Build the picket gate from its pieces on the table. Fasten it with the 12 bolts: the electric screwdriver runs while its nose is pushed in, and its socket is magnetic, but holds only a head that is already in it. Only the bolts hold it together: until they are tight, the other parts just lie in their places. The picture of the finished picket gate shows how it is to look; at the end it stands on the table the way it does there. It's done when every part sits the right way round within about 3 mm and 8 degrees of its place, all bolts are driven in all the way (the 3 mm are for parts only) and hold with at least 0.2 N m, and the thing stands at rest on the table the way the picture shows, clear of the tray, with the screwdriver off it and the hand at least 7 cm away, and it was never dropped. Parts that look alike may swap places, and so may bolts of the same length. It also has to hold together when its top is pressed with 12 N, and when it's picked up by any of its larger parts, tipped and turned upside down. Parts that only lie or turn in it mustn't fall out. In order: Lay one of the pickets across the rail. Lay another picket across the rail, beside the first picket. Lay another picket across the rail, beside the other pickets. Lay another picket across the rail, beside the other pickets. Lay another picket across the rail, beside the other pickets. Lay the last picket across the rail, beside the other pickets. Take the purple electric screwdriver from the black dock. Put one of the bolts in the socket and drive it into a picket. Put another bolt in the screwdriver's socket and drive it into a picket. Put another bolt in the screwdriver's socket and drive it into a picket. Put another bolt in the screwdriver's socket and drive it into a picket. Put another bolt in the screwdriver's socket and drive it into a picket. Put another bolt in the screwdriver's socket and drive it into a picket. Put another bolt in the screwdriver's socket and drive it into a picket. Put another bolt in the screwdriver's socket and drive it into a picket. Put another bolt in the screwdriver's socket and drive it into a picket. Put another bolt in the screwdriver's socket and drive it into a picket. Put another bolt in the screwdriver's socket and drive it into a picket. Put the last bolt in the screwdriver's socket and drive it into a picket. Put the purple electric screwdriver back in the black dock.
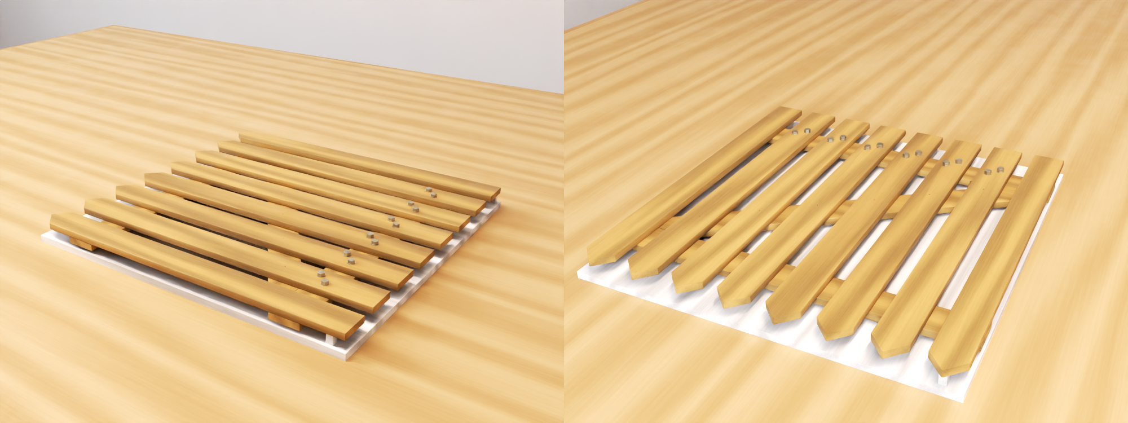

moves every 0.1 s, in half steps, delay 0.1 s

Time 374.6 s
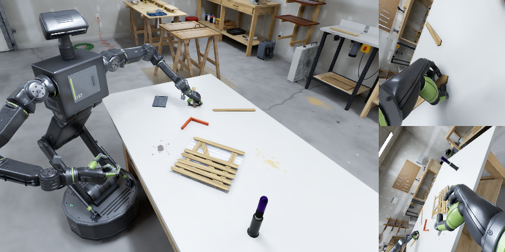C536 R433674427551500586584520450025t516519606i516575607m506544574r490540566l478540559e315667418 L519737634499597526400500499012t517472606i518434607m506455563r490457556l478458551e438646648

Lt499507500i499493500m500500501r500500501l500500501
Lm500501505r500502504l500502504
Lm500501506r500501503l500501503
Lm500500506r500502506l501502505
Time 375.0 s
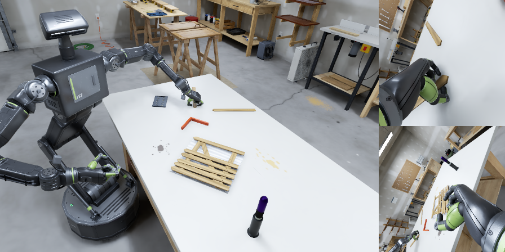C536 R433674427551500586584520450025t516519606i516575607m506544574r490540566l478540559e315667418 L519737634499597526400499499021t516478606i517428608m506456564r490458558l478459552e438646647

L499496502m500500506l500500503
L499492502m500500505r500500504l500500503
L497488503r500500502l500500502
L497484513496500499500m500500502r500500502
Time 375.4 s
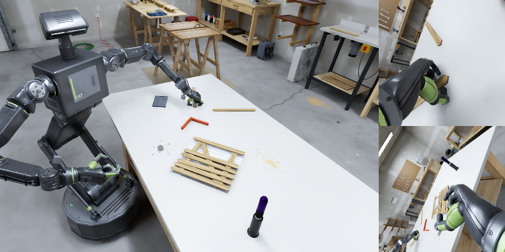C536 R434674427551500586584520450025t516519606i516575607m506544574r490540566l478540559e315667418 L519737635499597526400499499023t516479606i516427608m506456572r490460563l478460557e438645648

L497484529490500500500r500500502
L498490550483500502500l501500501
L499496558479500501500
L499498548483500499500
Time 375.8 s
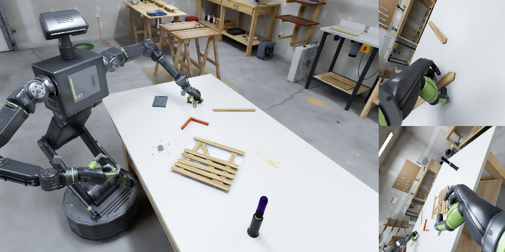C536 R433674427551500586584520450025t516519606i516575607m506544574r490540566l478540559e315667418 L519734642499599517400499499023t516479606i516427608m506456574r490460566l479460559e439636648

L499498533490500500500
L498500524492500501500
L499498523492500501500
L498498524493500499500
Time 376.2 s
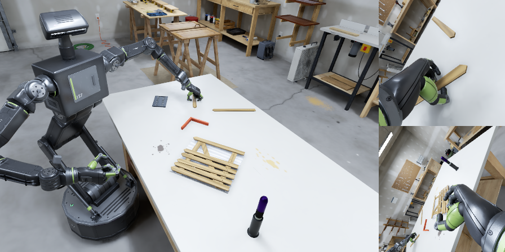C536 R433674427551500586584520450025t516519606i516575607m506544574r490540566l478540559e315667418 L519735648499600509400499499023t516479606i516427608m506456574r490459566l479460559e439635647

L498498524493500499500
L500498526493500499500
L500498526490500500500
L499498520493500499500
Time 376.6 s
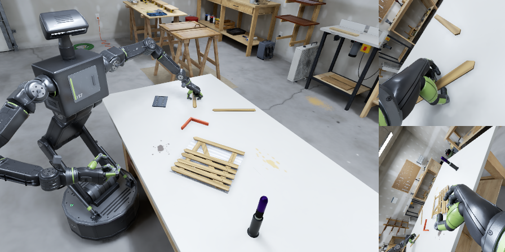C536 R433674427551500586584520450025t516519606i516575607m506544574r490540566l478540559e315667418 L519735653499600503400499499023t516479606i516427608m506456574r490459566l479460559e438637648

L498498509496500499500
hold
hold
hold
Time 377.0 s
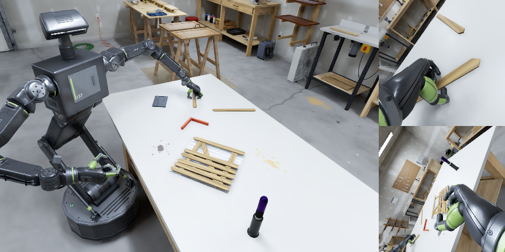C536 R434674427551500586584520450025t516519606i516575607m506544574r490540566l478540559e315667418 L519735656499600499400499499023t516479606i516427608m506456574r490459566l479460559e438638648

hold
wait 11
L499498502
L499502504500502500500
L499506502
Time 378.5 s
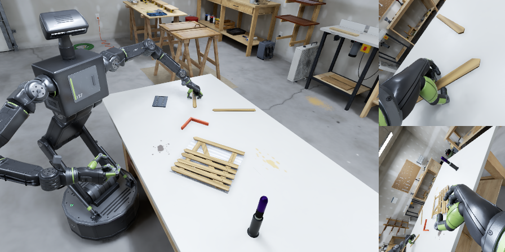C536 R433674427551500586584520450025t516519606i516575607m506544574r490540566l478540559e315667418 L519735657499600499400499499023t516479606i516427608m506456574r490459566l479460559e438639648

L498508499
L498508499
L498510499
L498508499
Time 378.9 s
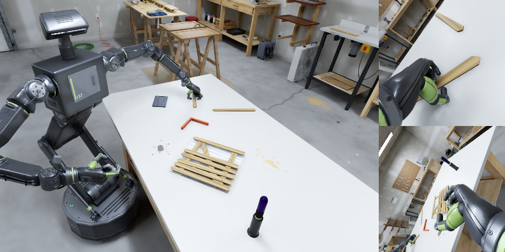C536 R433674427551500586584520450025t516519606i516575607m506544574r490540566l478540559e315667418 L519738657499600499400499500022t516479606i517427607m506456574r490459566l479460559e438641648

L497508500
L498498499i500499501
Li500498501
hold
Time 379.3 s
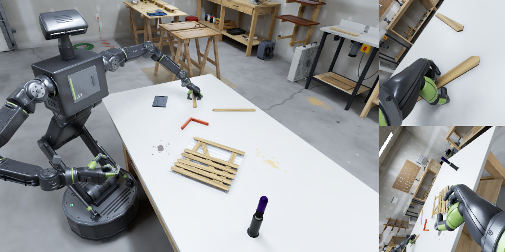C536 R433674427551500586584520450025t516519606i516575607m506544574r490540566l478540559e315667418 L519738656499600499400499500022t516479606i517427607m506456574r490459566l479460559e438642648

L497498500
hold
Li499499501
Lt501498500i500501501
Lt501497500i500502500m500500499r500500499
Lt501495499i501505499m500500497r500500497l500500498
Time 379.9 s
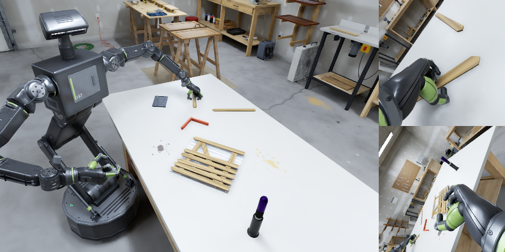C536 R433674427551500586584520450025t516519606i516575607m506544574r490540566l478540559e315667418 L519737656499600499400499500022t516478606i517427608m506456574r490459566l479460559e438641648

Lt501494498i501506498
Lt500495499m500500497r500500497l500500497
L498498499t500496499i500503499m500500497r500500497
L498500499t500499500i500501500m500500497r500500497l501499498
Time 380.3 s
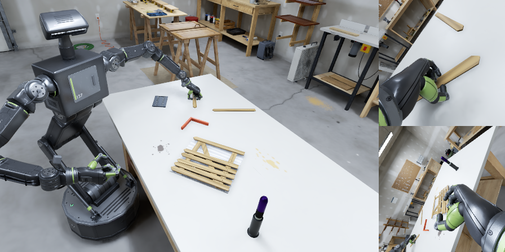C536 R434674427551500586584520450025t516519606i516575607m506544574r490540566l478540559e315667418 L519738657499600499400499500013t517473605i518433606m506456571r490460563l479460557e438641648

L498502499t500497500i500503500m500500497r500500497l501499498
L500502500m500500497r500499497l500499498
Lt501495499i501505499m500500497l500500498
L497504500t501494499m500500497r500499497l500500498
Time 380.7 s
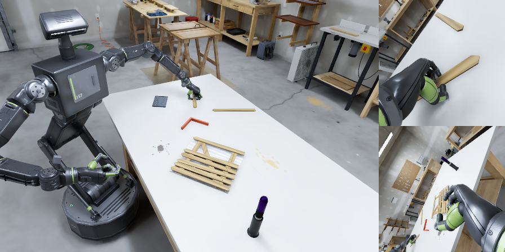C536 R433674427551500586584520450025t516519606i516575607m506544574r490540566l478540559e315667418 L519738656499600499400499500012t517472606i518434606m506456567r490459559l479459554e438642648

Li501505499m500500497l500500498
Lm500499498r500499498l500499498
L498506499m500499498r500499499
Lr500499499
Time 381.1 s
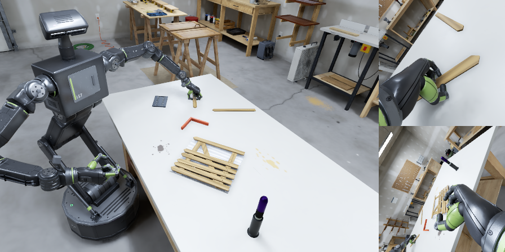C536 R433674427551500586584520450025t516519606i516575607m506544574r490540566l478540559e315667418 L519738657500600499400500500012t517472606i518434606m506456564r490458557l478459552e438642648

hold
L498504499
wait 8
R502500501 L498502499t501492497i501507498
R503500505 L498498499t501491497
R507498511e503510503 L498488499t501490497i501508497
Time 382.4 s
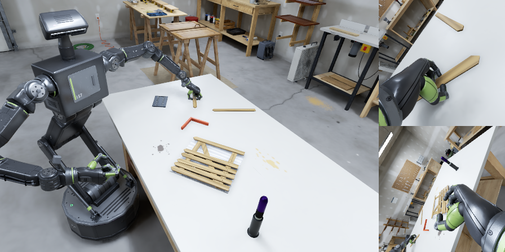C536 R434674427551500586584520450025t516519606i516575607m506544574r490540566l478540559e315667418 L519738657499600499400499500012t517472606i518434607m506455562r490457556l478458551e438642648

R509498515 L498474496500498500500i501509497
R510498519 L497462485496496499500
R511498522 L492454465491494498500
R512498523 L489450447487490497500
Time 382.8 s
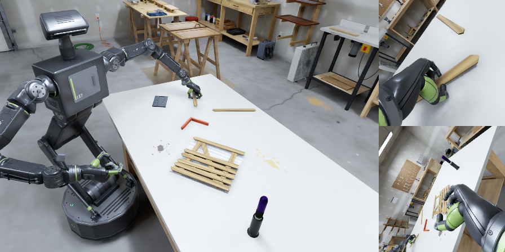C536 R436674431551500586584520450025t516519606i516575607m506544574r490540566l478540559e316669418 L519733654500600497400500498012t518471607i517434608m506455562r490457556l478458551e438633648

R512498523 L489446429481488495500
R513498521 L486446416475486495500
R511500522 L484446412475486495500
R512498523 L483448414474488494500
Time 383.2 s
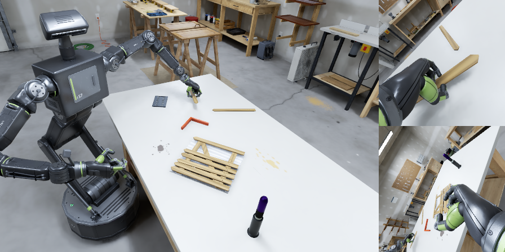C536 R439674436551500586584520450025t516519606i516575607m506544574r490540566l478540559e318670418 L517723640504599485401502490012t518471607i517434608m506455562r490457556l478458551e438622646

R512500523 L484450412471490494500e494458492
R512498523 L484452412471492494500
R512498523 L484452409470494496500
R512500523 L484450409468494495500
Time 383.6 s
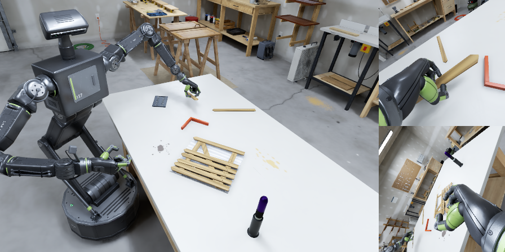C536 R442674441551500586584520450025t516519606i516575607m506544574r490540566l478540559e321670418 L514713621510594467402504481012t518471607i517434608m506455562r490457556l478458551e437612644

R512498523 L484448412468496495500
R512498523 L484450412468498495500
R514498524 L484452412468500495500i502509496
R514498524 L485454410468502497500
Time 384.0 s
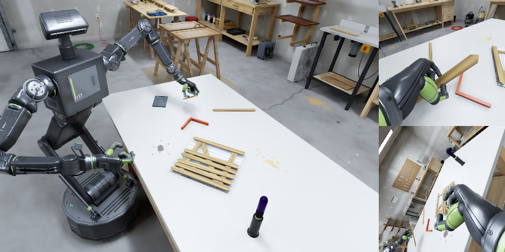C536 R445674446551500586584520450025t516519606i516575607m506544574r490540566l478540559e323670418 L511702601515583447403503477012t518471607i517434608m506455562r490457556l478458551e434608645

R512498523 L487456412466502498500t500490496
R512500523 L487458409466504498500
R511498524 L485460408466508498500
R513498526 L486462406464510499500
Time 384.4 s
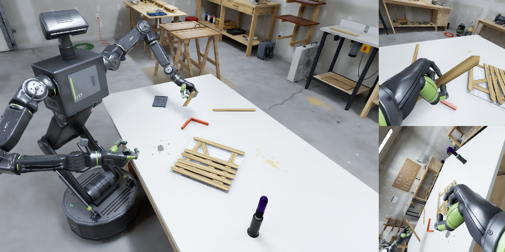C536 R448675452551500586584520450025t516519606i516575607m506544574r490540566l478540559e328669416 L509691579515565426402499479011t517471607i518434608m506455562r490457556l478458551e433614648

R514498524 L488468405464512499500
R514498524 L488472405466514501500
R512500523 L488474405466514503500
R511500522 L489474403466516503500
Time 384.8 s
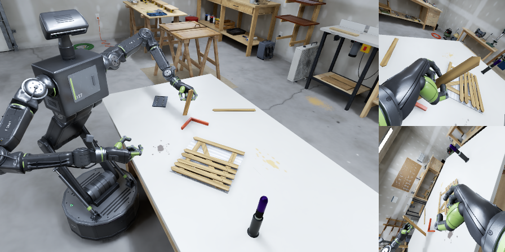C536 R451674457551500586584520450025t516519606i516575607m506544574r490540566l478540559e331668415 L506685560509547412401495487011t517471607i518434608m506455562r490457556l478458551e435624649

R511498522 L489476403469520503500
R511498522 L489478403471522504500
R511498522 L487476402471524507500
R511498522 L489476400475526508500
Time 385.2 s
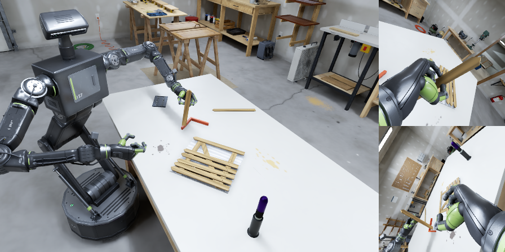C536 R454675462551500586584520450025t516519606i516575607m506544574r490540566l478540559e337664413 L504678536492522403401490506011t517471607i518434608m506455562r490457556l478458551e442650643

R511498522 L489476400477528509500
R511498522 L487474399481528510500
R511498522 L487476399484530513500e543558422
R509496523 L489474400487530513500
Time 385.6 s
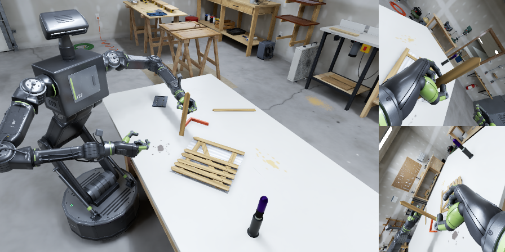C536 R457675467551500586584520450025t516519606i516575607m506544574r490540566l478540559e343658412 L501673514471505405405486528011t517471607i518434608m506455562r490457556l478458551e452663629

R511498522 L489478406490530512500
R509498518 L489478421494526511500
R504498514 L492484444498518506500
R501496508 L494488467500510503500
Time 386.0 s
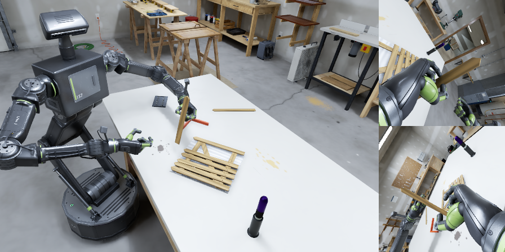C536 R460675471551500586584520450025t516519606i516575607m506544574r490540566l478540559e347655412 L499669497453496412414481547011t517471607i518434608m506455562r490457556l478458551e458669615

L496494486t502490496
L497496497
R499498502
hold
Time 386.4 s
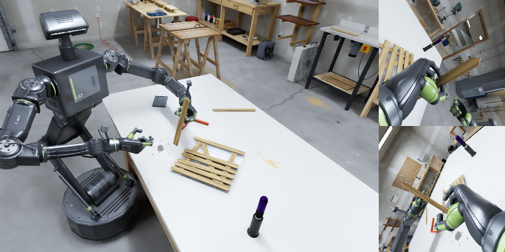C536 R460674472551500586584520450025t516519606i516575607m506544574r490540566l478540559e349654411 L498667493449495414417479551011t517471607i518434608m506455562r490457556l478458551e460669611

hold
B500499504
B502497511
B503495521
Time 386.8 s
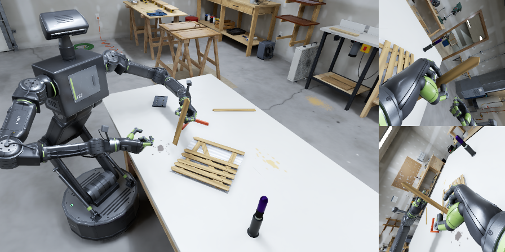C536 R461674472551500586585520451025t516519606i516575607m506544574r490540566l478540559e350654411 L498667494450495414416479550011t518471607i518434608m506455562r490457556l478458551e459669611

B504493531
B506491540
B507490547
B508488556
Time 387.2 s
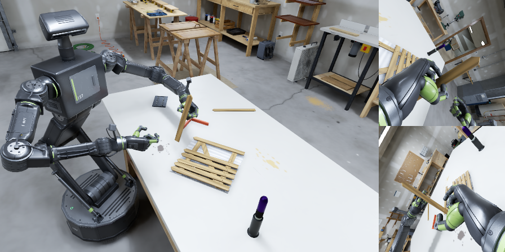C536 R466674478543500590588520458025t516519606i516575607m506544574r490540566l478540559e360654408 L502667502457495410412479543011t518471607i518434608m506455562r490457556l478458551e454669616

B509486563
B510484568
R497498500 B511484573
B512483577
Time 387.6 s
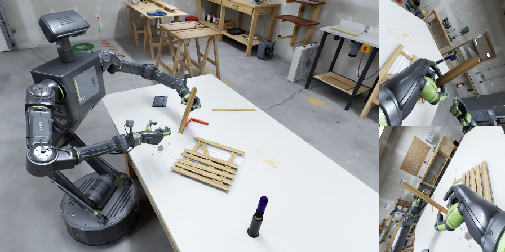C536 R476674492526500597595520474025t516519606i516575607m506544574r490540566l478540559e385654404 L507667522474495404406479526011t518471607i518434608m506455562r490457556l478458551e439669625

B512482581
B512482582
B512482582
B512482581
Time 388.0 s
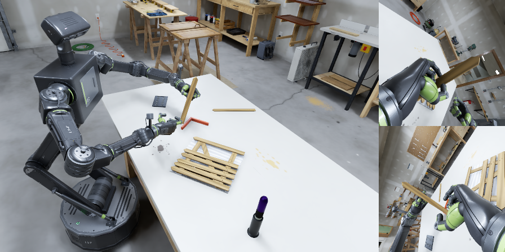C536 R485675512503500600598520498025t516519606i516575607m506544574r490540566l478540559e417654405 L508667549498495400402479503011t518471607i518434608m506455562r490457556l478458551e417669633

B512483580
B512483577
B511484572
B510485568
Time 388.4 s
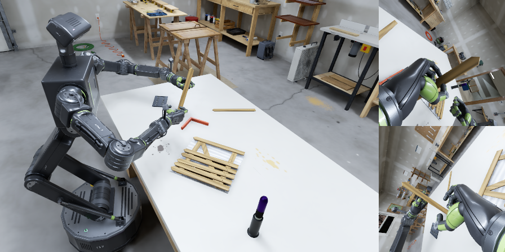C536 R489675534479500598596520521025t516519606i516575607m506544574r490540566l478540559e448654414 L502667575521495402404479480011t518471607i518434608m506455562r490457556l478458551e394669636

B509487561
B508488554
Lt500491496 B507489547
B505491538
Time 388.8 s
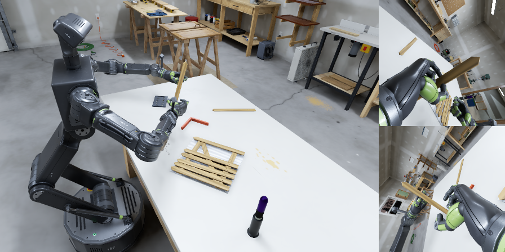C536 R488675552461500592590520538025t516519606i516575607m506544574r490540566l478540559e471654426 L494667595539495408410479463011t518471607i518434608m506455562r490457556l478458551e376669634

B504494529
Lt501491496 B503496519
B501498510
hold
